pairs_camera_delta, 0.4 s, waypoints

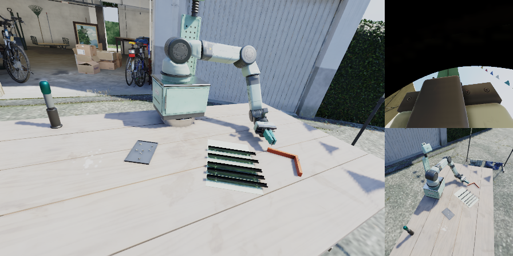R 376 60 816, 4 60 -80, 99 7 10, 5. Camera 451, 11 -88 -47

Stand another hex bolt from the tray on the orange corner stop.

position x=+0 y=+11 z=+3 rotation rx=+0.2 ry=-0.1 rz=+0.1 grip=+1
